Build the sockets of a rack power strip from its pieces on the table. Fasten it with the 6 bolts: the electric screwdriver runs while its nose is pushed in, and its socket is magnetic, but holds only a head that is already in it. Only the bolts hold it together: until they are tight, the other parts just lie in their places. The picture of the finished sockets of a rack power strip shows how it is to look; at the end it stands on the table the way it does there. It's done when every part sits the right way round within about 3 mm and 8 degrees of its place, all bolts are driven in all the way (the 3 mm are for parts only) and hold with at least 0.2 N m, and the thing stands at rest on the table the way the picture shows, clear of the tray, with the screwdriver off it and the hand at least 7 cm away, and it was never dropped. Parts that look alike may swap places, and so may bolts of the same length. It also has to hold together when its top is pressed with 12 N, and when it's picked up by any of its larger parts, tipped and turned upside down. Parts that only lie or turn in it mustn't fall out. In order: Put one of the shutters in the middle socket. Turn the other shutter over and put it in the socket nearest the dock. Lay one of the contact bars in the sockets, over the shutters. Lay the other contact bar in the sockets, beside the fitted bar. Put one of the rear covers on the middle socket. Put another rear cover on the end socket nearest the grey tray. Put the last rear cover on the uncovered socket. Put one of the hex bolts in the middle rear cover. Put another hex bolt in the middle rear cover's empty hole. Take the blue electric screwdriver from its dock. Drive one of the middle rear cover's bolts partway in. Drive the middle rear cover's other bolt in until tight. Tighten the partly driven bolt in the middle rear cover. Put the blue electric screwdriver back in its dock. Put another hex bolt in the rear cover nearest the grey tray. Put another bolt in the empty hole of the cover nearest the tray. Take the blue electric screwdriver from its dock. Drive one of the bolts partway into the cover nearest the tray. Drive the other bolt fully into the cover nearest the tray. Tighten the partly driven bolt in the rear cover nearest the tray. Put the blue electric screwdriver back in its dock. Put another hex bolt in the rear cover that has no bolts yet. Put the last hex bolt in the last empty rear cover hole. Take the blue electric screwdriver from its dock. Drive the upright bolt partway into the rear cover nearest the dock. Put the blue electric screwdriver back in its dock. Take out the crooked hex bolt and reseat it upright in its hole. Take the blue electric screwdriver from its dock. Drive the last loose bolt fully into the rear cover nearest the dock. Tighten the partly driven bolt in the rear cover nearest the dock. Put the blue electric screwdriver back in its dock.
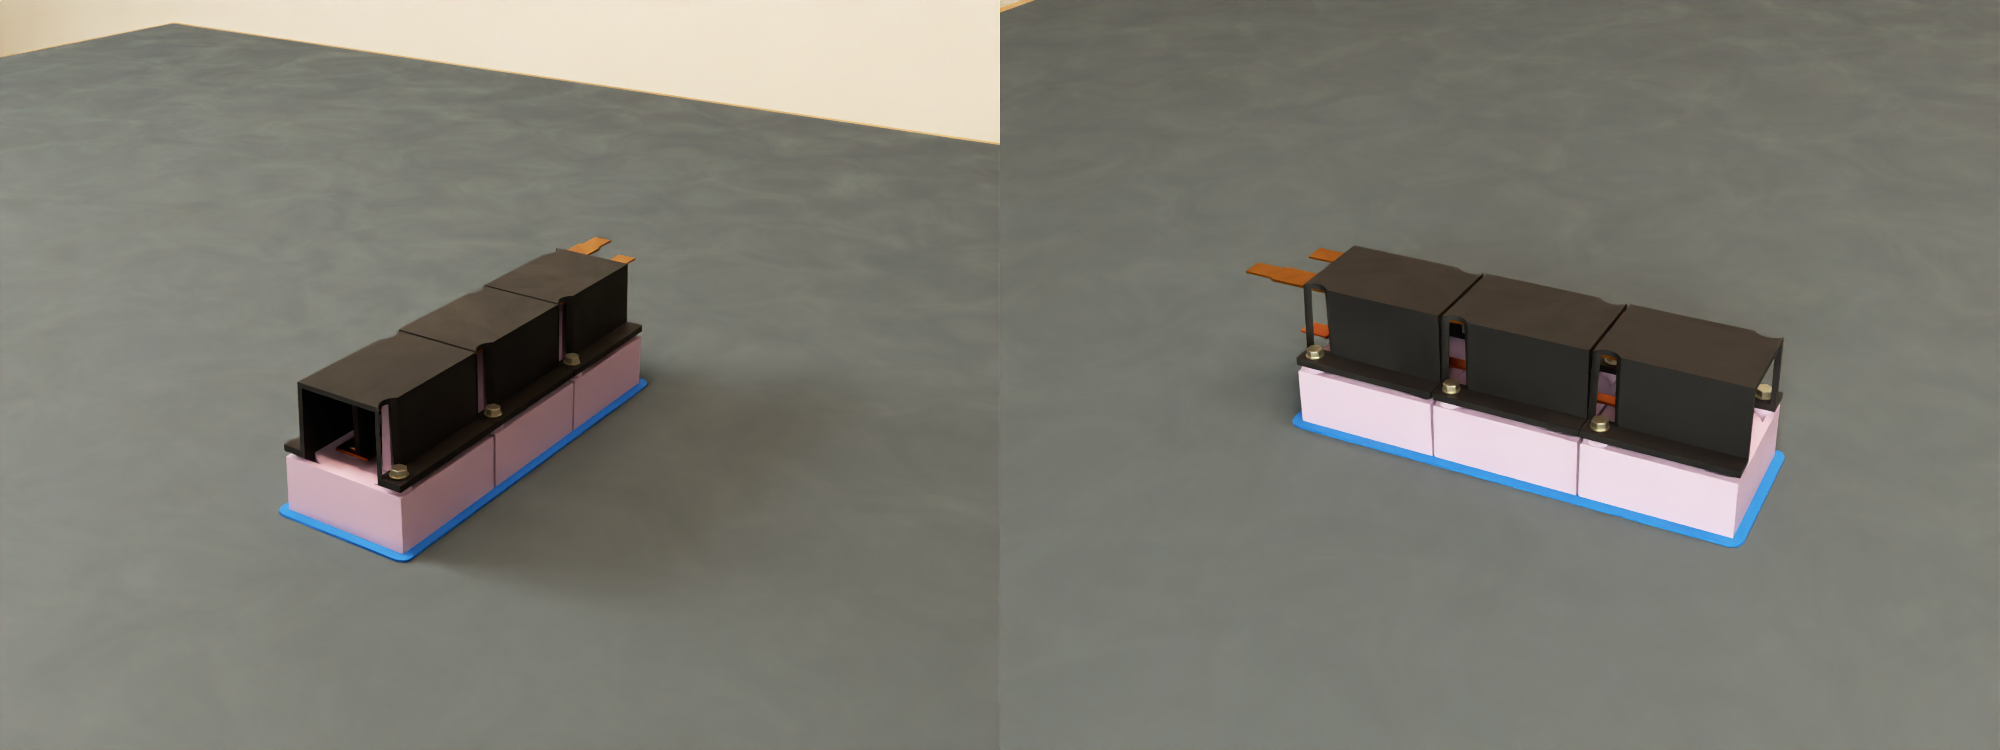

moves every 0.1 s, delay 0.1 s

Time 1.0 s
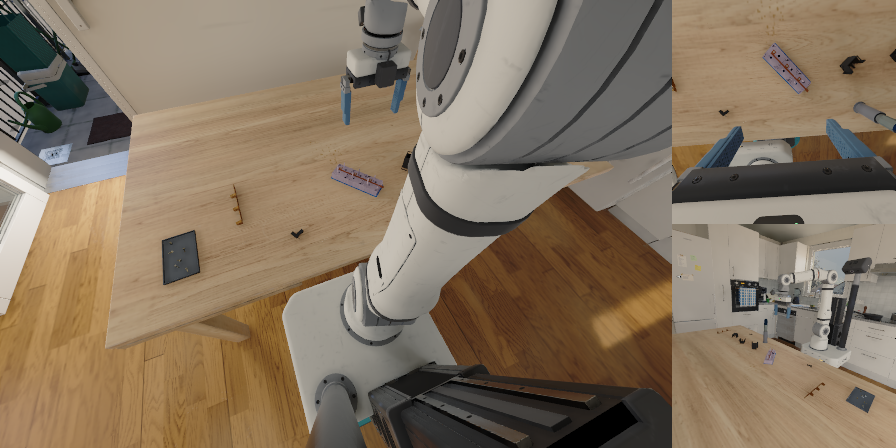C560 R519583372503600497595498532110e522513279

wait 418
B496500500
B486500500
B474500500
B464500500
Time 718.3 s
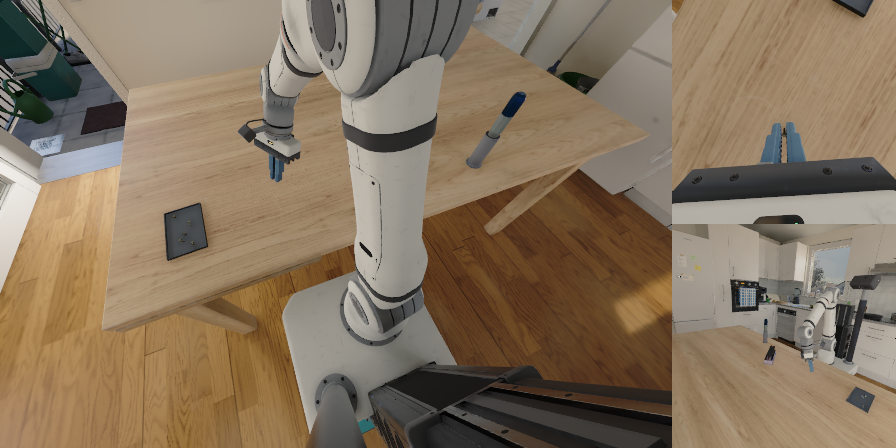C560 R460623360481597484419494559006e508517305

R551497526513498490500
R551498525513497490500
R550499525513497490500
R550498525513498490500
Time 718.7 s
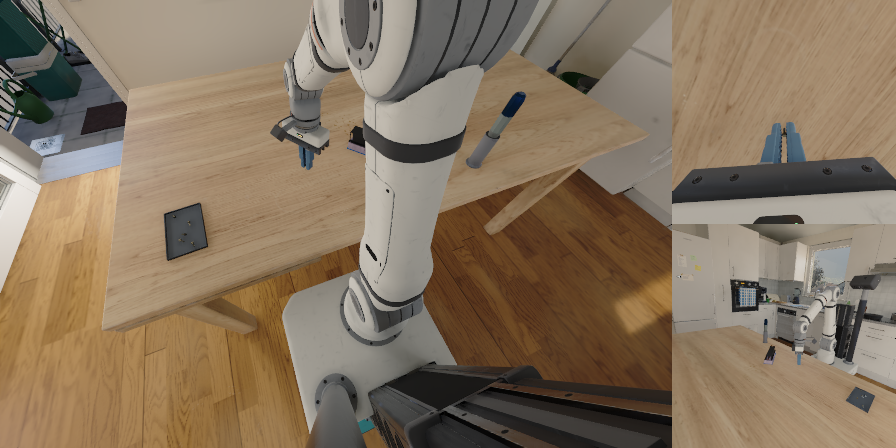C560 R481622370495600502417494555006e514515300

R549496526513498491500
R549495526514498491500
R549494527514498490500
R547494525513498490500
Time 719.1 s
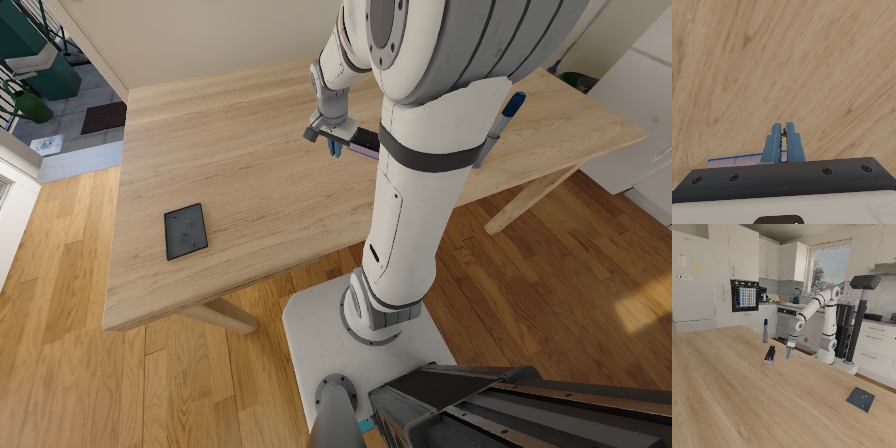C560 R501621381507598521414495551006e518514296

R543495523511498491500
R535499519509499493500
R526504514507499495500
R515508509
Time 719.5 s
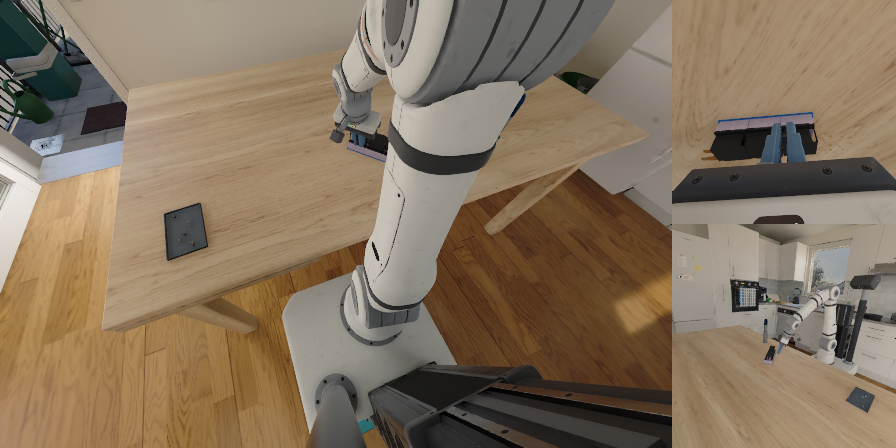C560 R518619390517592535413497549006e520514295

R508510504502500499500
R503509502
R502506501
hold
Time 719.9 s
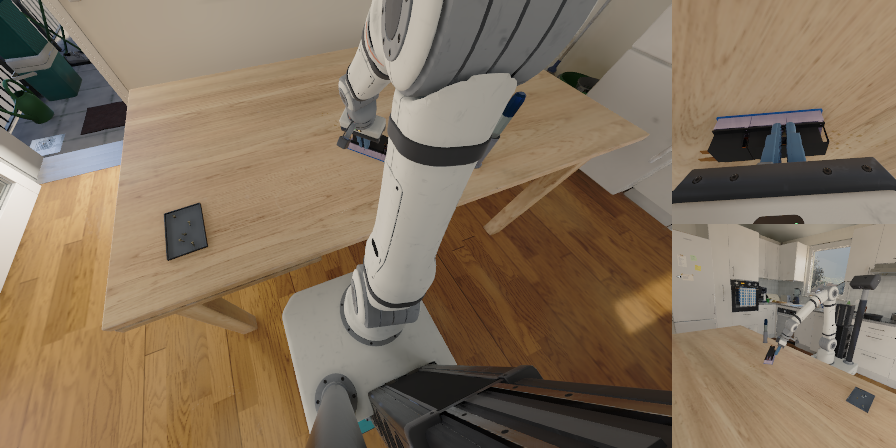C560 R521623391518591538413497548006e520515298

hold
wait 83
R501500501
R503502504499501500500
R505503507498501500500
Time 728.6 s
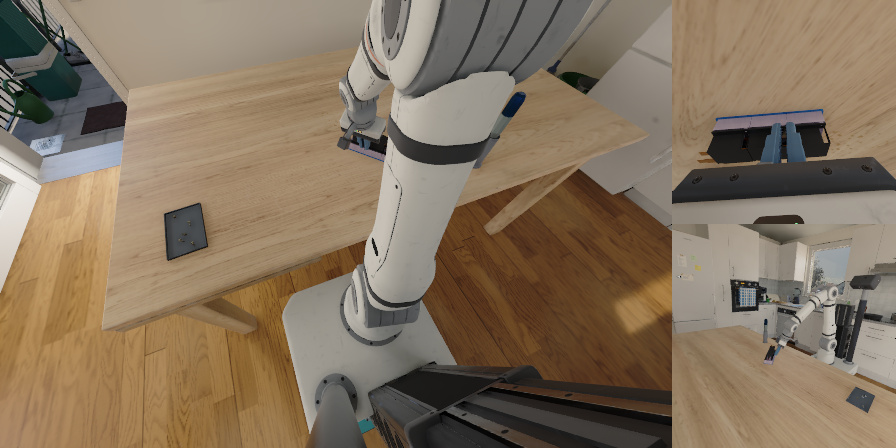C560 R521624392518591538413497548006e520515299

R504502506
hold
R500500500
hold
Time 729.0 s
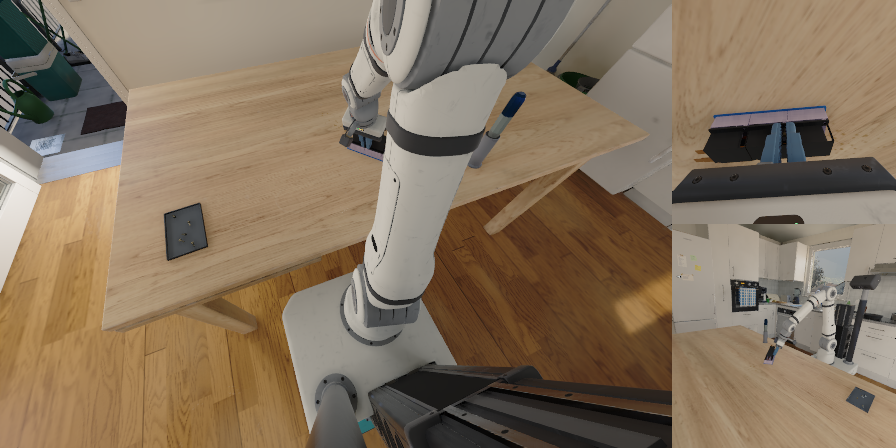C560 R523624394518592536413498549006e520515302

hold
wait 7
R500502500e500504499
R500504500
R500504500
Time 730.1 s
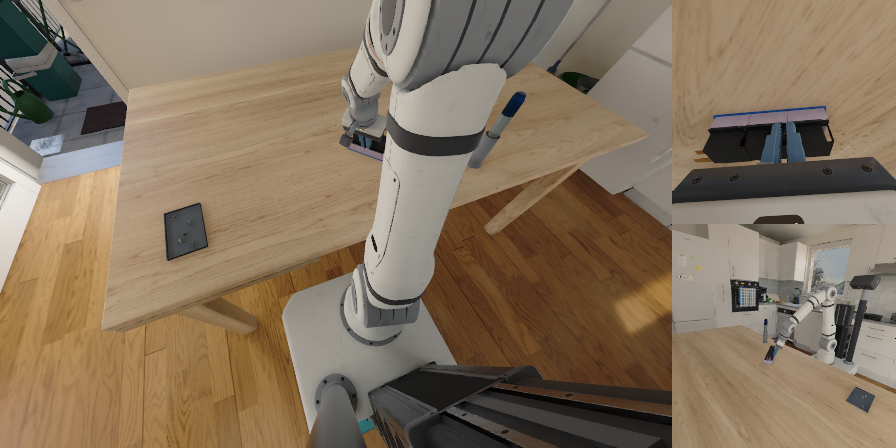C560 R523624394518592536413498549006e520515302

hold
hold
hold
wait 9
Re500504498
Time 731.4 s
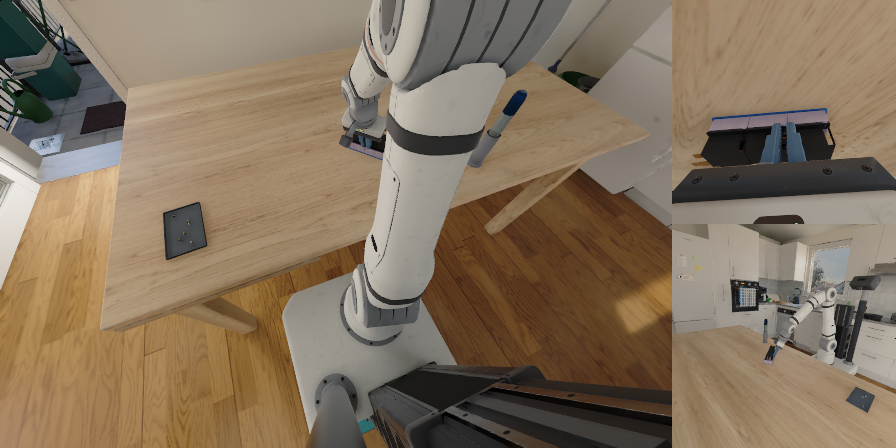C560 R523625394518592536413498549006e520515302

R500502500
R500503500
hold
hold
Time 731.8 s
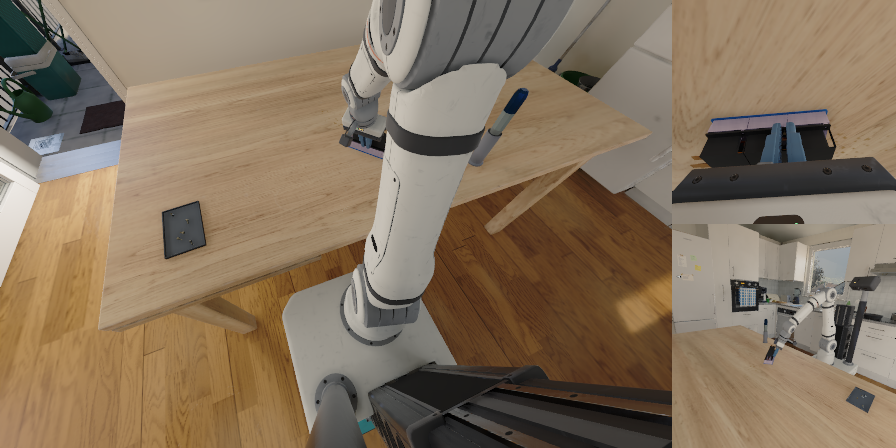C560 R523625394518591536413498549006e520515302

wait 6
R500501500
Re500504498
hold
hold
hold
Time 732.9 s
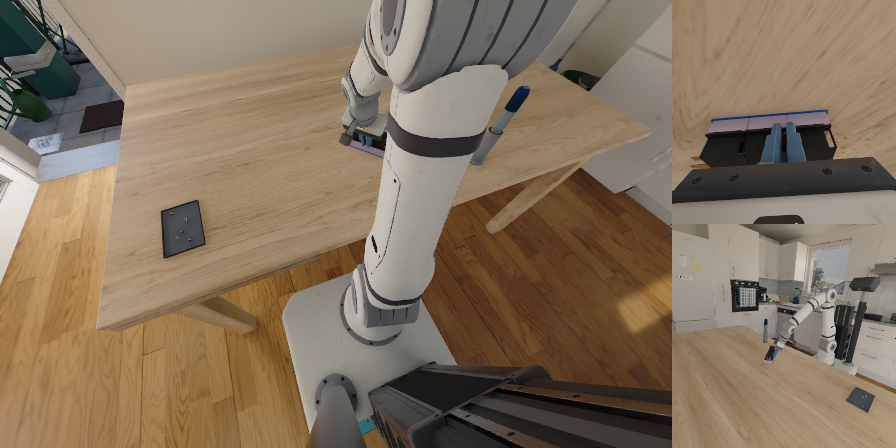C560 R523624394518591536413498549006e520515301

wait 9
R500501500500500500500
R501501500502500499500
R501501500505500497500
R500501500505500497500
R500501500503500498500
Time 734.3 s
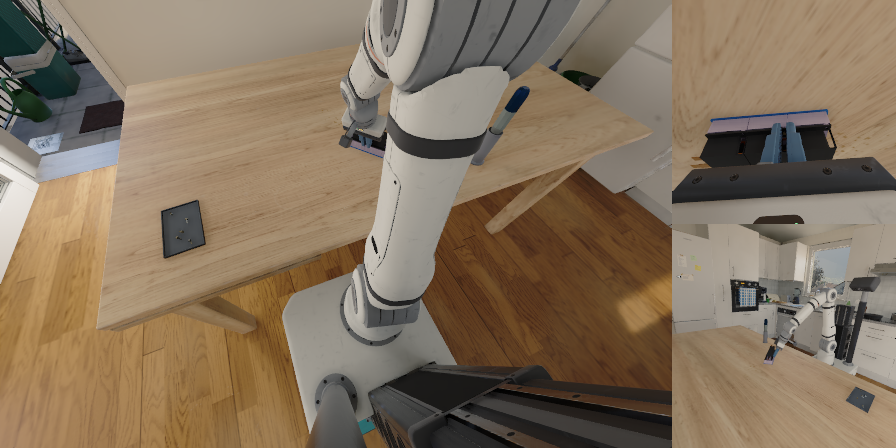C560 R523624394520590539413498549006e520515300

hold
hold
hold
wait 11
R500500500499500500500
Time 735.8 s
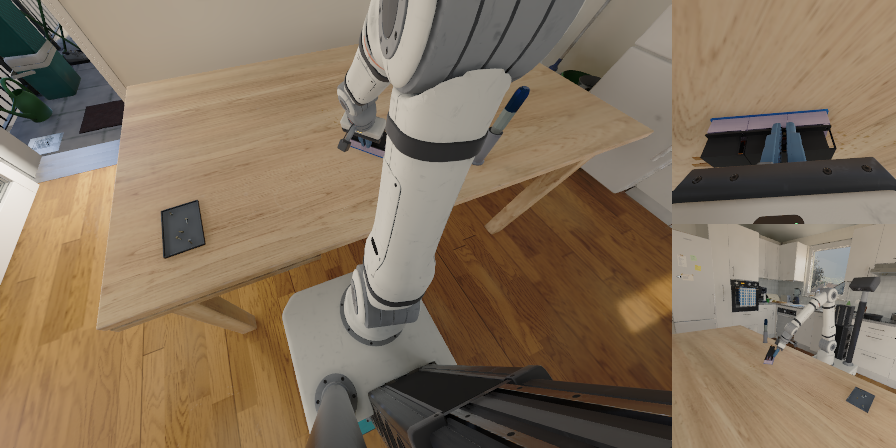C560 R523624394522588542413498549006e520515299

R500501500497500501500
R500501500497500501500
hold
R500501500499500500500
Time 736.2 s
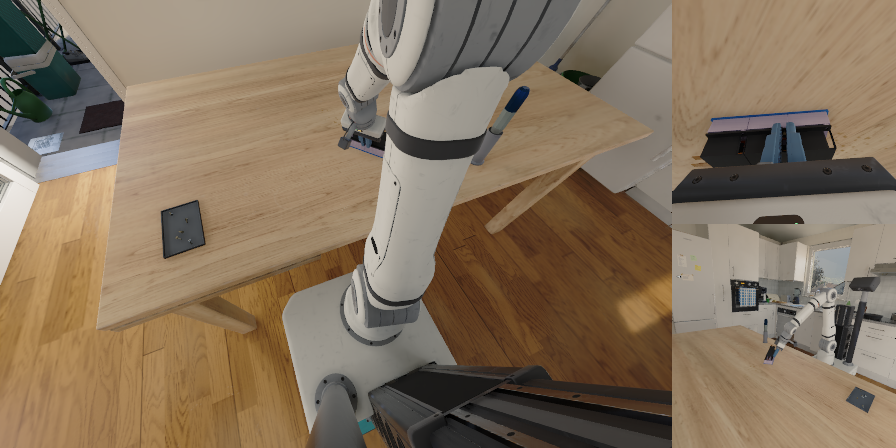C560 R523624394521589539413499549006e520515300

hold
hold
hold
hold
hold
hold
hold
hold
hold
hold
R500500500
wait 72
R500500500500500500509
hold
hold
R500500500500500500509
R500500500500500500509
R500500500500500500509
R500500500500500500509
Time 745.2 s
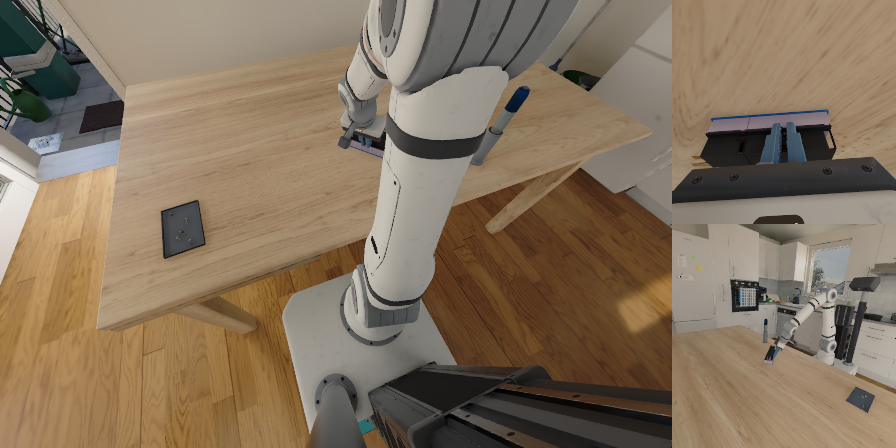C560 R523624394521590539413499549007e520515300

R500500500500500500509
hold
R500500500500500500509
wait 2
R500500500500500500515
R500500500500500500507
hold
R500500500500500500497
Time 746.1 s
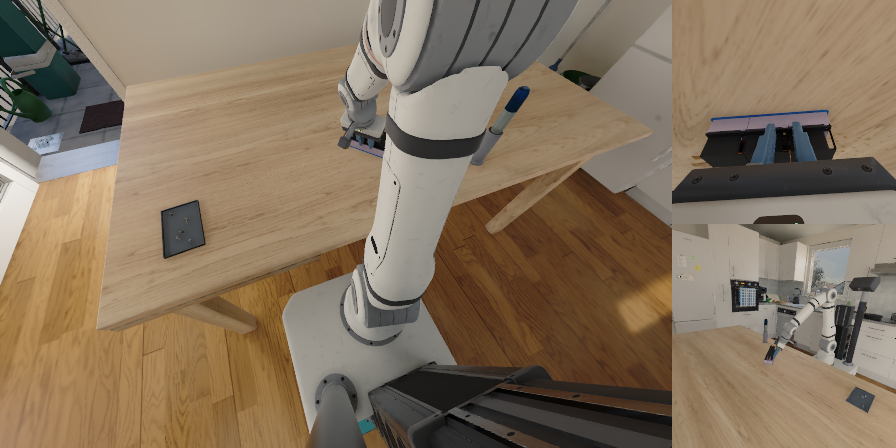C560 R523624394521590539413499549017e520515300

hold
R500499500500500500497
hold
hold
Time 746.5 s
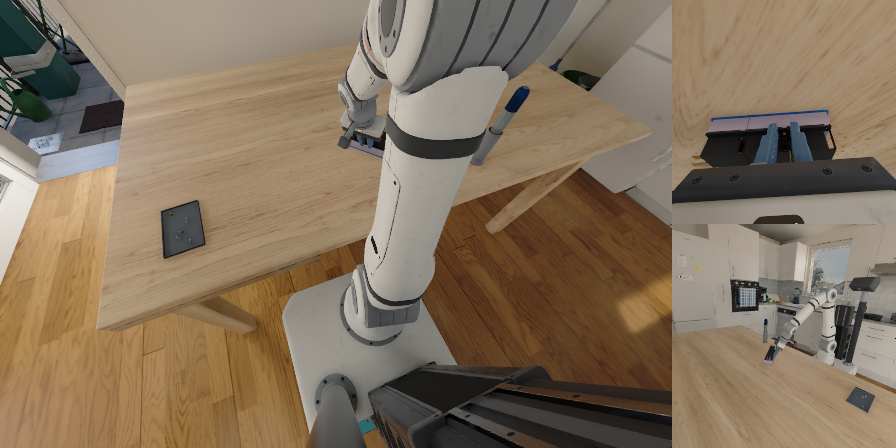C560 R523624394521590539413499549014e520515300

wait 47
R500499499
R499496498
R497491494
R494486491
R491482487499499500500
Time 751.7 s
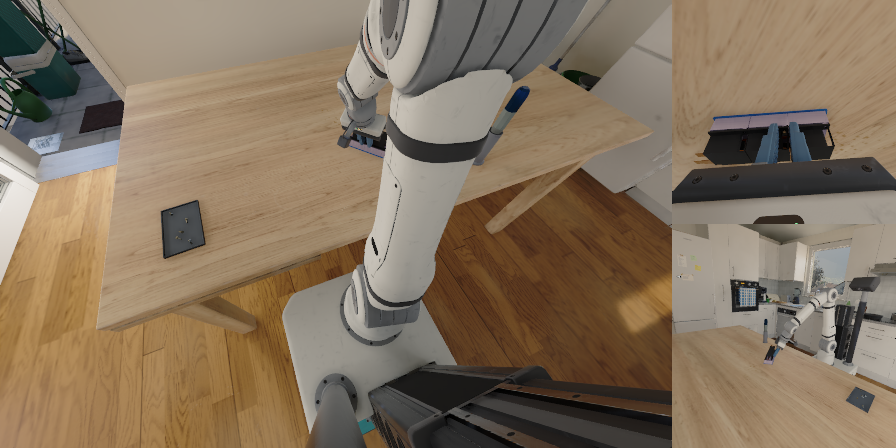C560 R522622393521590539413499549014e520515298

R487481486497498500500
R478485483494496499500
R469490481490493499500
R460496478487490499500
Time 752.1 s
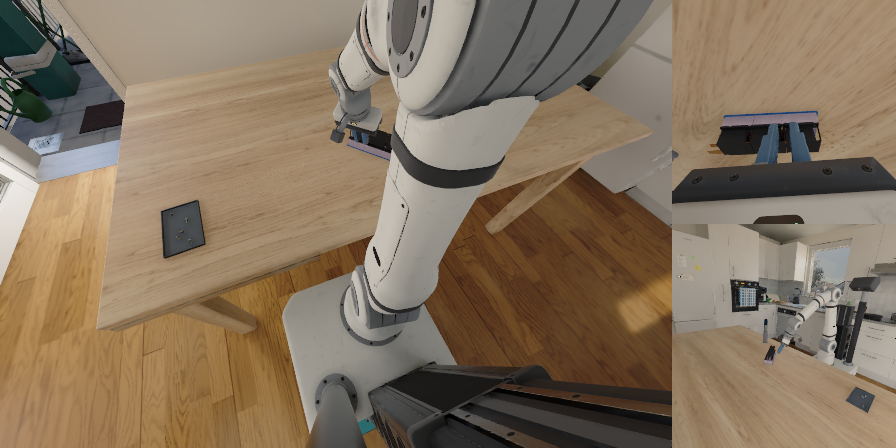C560 R516615387521591536411502546014e520513291

R454500477485489499500
R451502476484489499500
R452502474483489499500
R454501473483488499500
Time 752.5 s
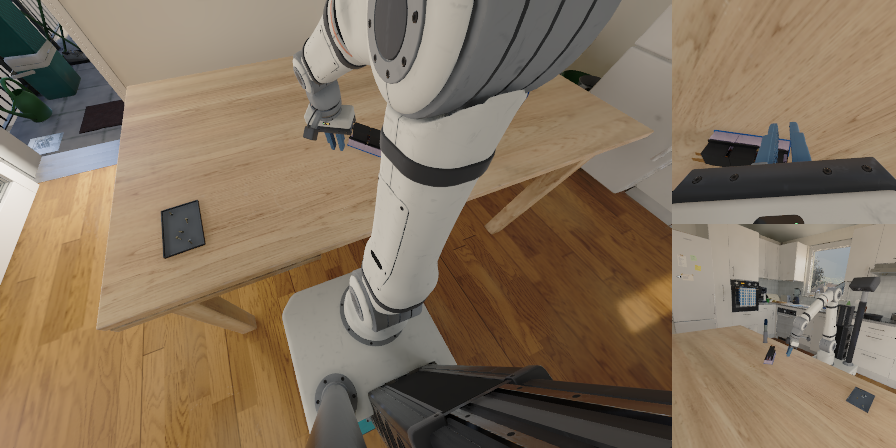C560 R498614377518596520406512531014e517514292

R454500473484489500500
R454501472484489500500
R455502471484489499500
R457503469485489499500
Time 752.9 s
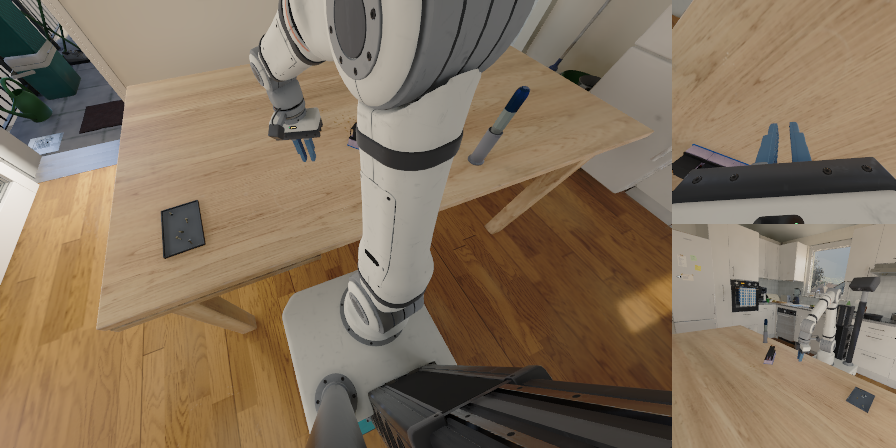C560 R479613366518598500402518512014e511515298

R458502468485490499500
R458501467485490499500
R457502468484490499500
R458502466484490500500
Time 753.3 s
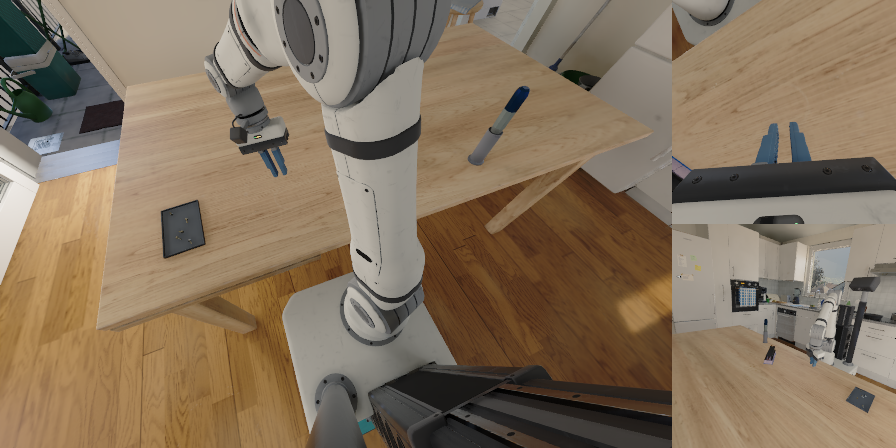C560 R461614353522596483402521493014e502518303

R459502465484489500500
R460501463484489499500
R461501462484489499500
R462500462484489499500
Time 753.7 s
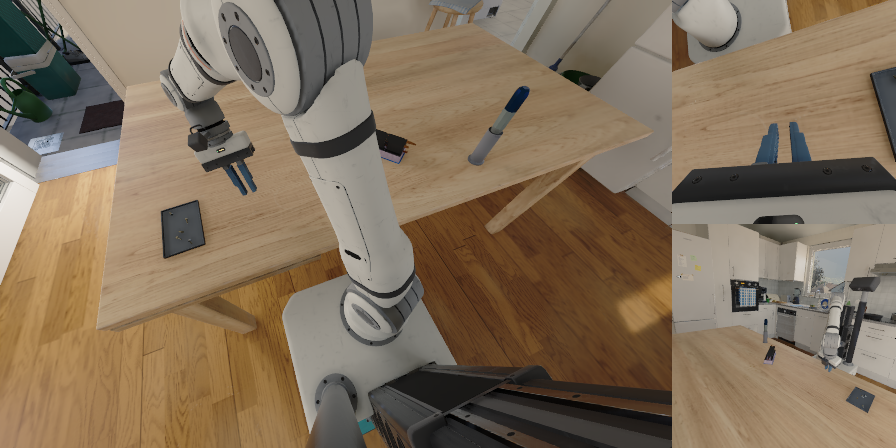C560 R444614339528590466406519473014e490522307

R463498462484489499500
R463499462483489499500
R465499461483489499500
R469500463483489499500
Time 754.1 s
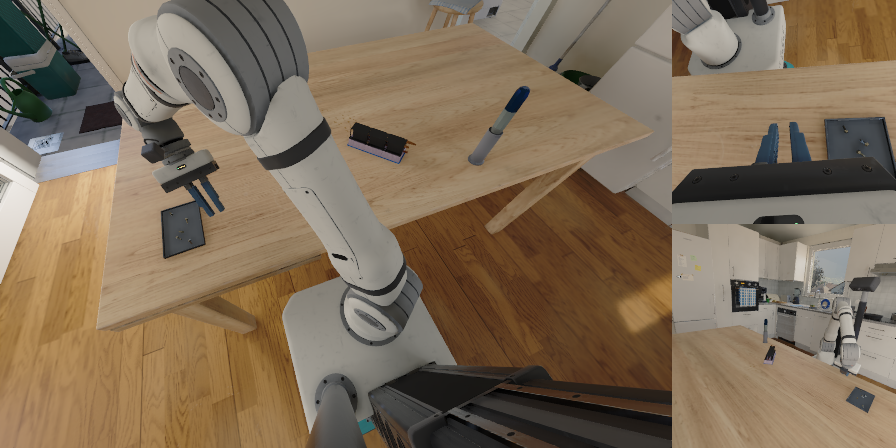C560 R428613323536580451412512454014e476529308

R473499467485490499500
R480500477489493499500
R486500485493496500500
R494500493496498500500
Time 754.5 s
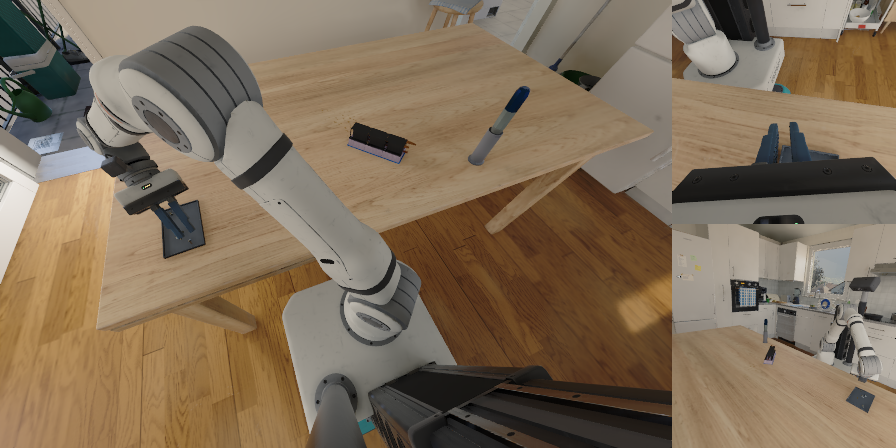C560 R417613310545568442420503440014e464536307

hold
hold
hold
hold
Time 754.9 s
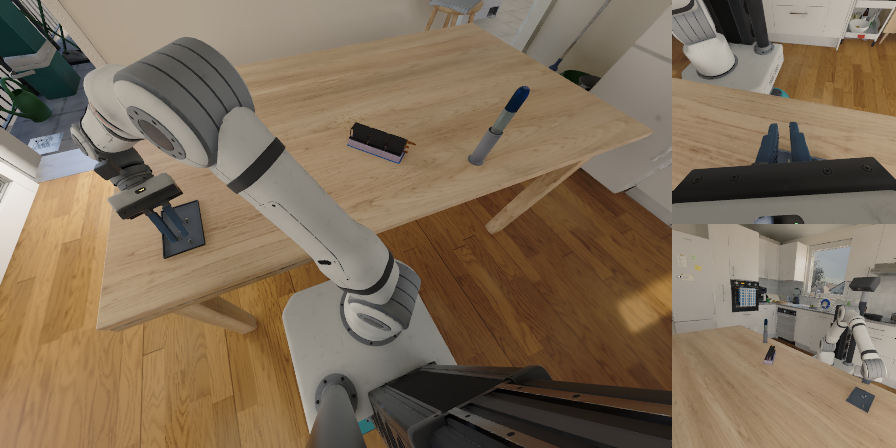C560 R415613308546566441421500439014e462538307

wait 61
R499500500
R499502501
R498505502499500499500
R497508503
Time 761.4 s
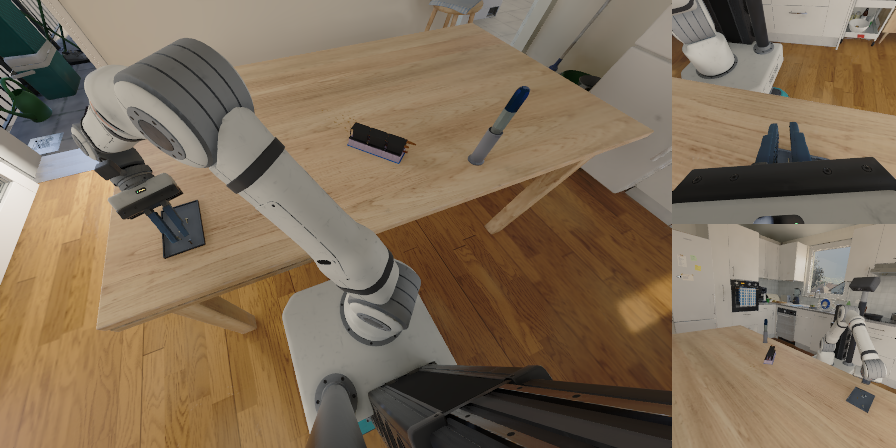C560 R415614308546566441421500439014e462538307

R495510504498501499500
R495511504498501499500
R495512505498501499500
R495513505
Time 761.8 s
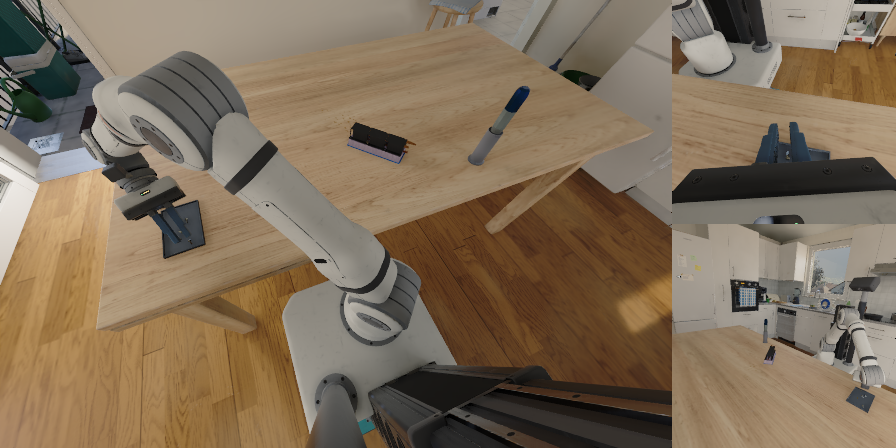C560 R413618310547563438420500439014e459542310

R494512506499500499500
R494512506498500498500
R495511505
R497510504498501499500
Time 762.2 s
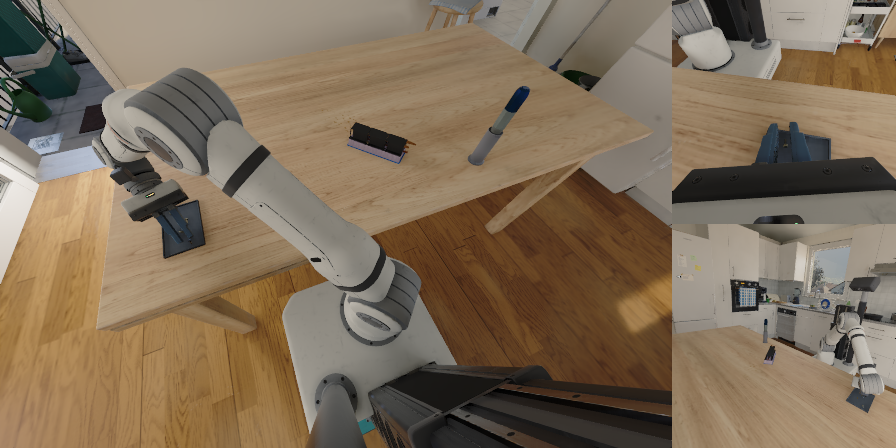C560 R410623313548561437420500440014e455547313

R498507503
R498505503
hold
hold
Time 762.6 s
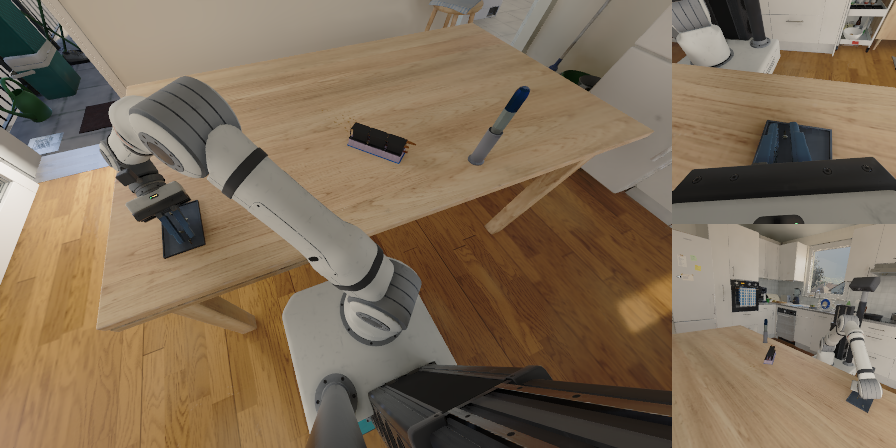C560 R409626314548560436420500440014e453550315

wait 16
R500501500
R500502500499500499500
R500503500498500499500
hold
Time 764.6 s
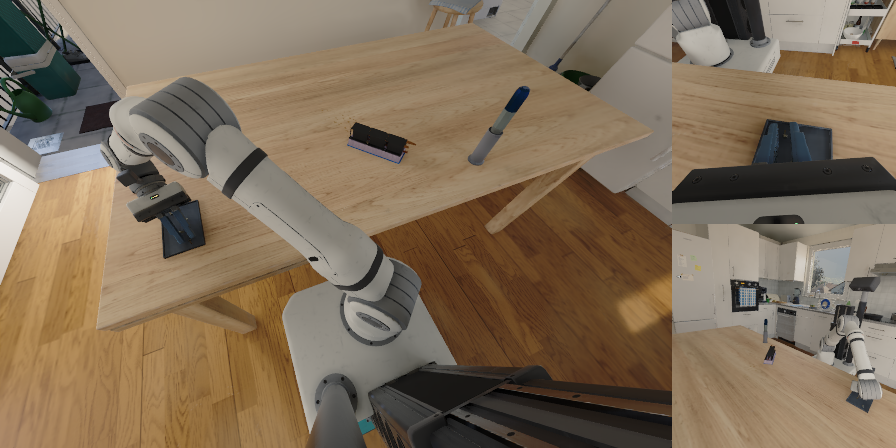C560 R409626314548559435420500440014e452551315

hold
R500500500
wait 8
R500500500500500500495
hold
R500500500500500500495
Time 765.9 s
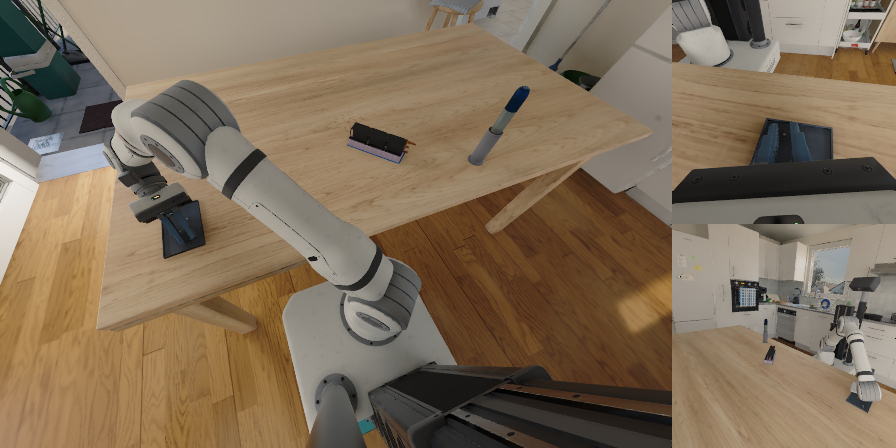C560 R409627314548558435420500440014e452552315

hold
R500499500500500500497
hold
hold
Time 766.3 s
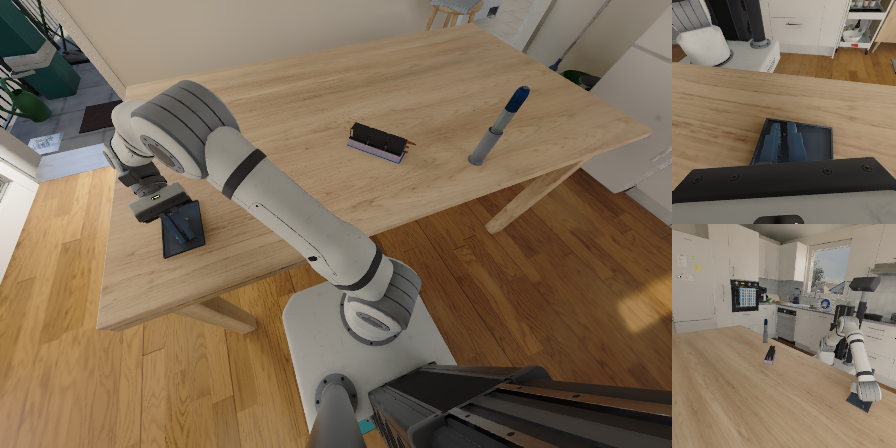C560 R409627314548558435420500440008e452552315

R500500500
hold
R500500500500500500497
hold
hold
R500500500500500500504
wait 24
R500498500
R500495500
R502490501501501500500
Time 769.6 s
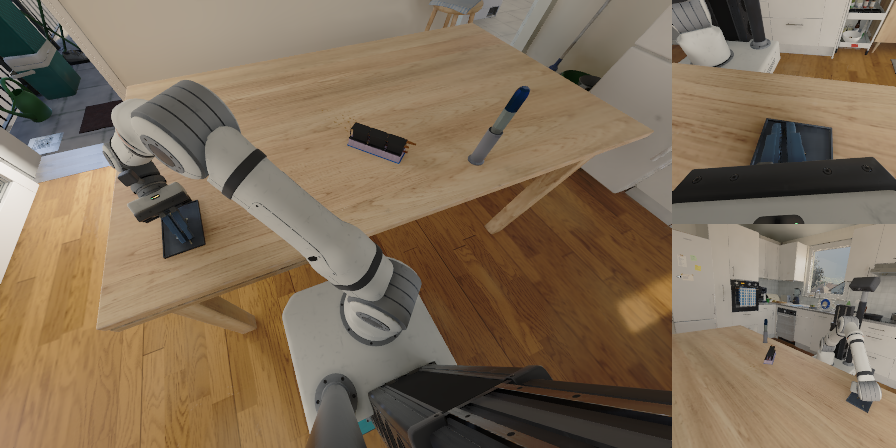C560 R409627314549558435420500440006e452552315

R504485503502502499500
R509480507504506496500
R515477511507510494500
R522475516510515492500
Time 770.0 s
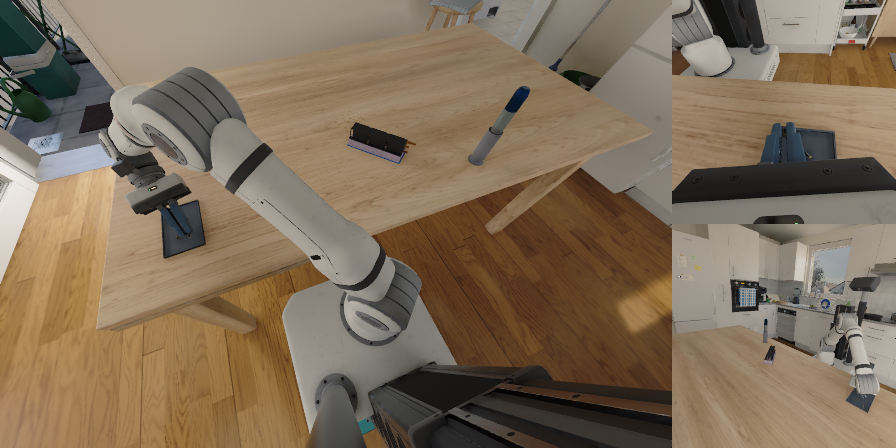C560 R412620316546559434416505446006e455548315

R527476519512518489500
R529478522513520488500
R530480523513521487500
R532481523512522487500
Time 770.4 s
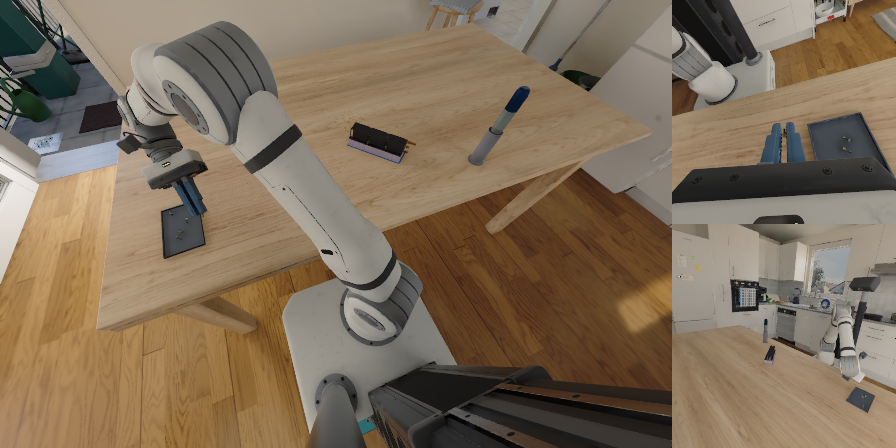C560 R423610324538565434407526473006e468538316

R531482524511522488500
R531484524511522488500
R531485523511523487500
R530487522510523487500
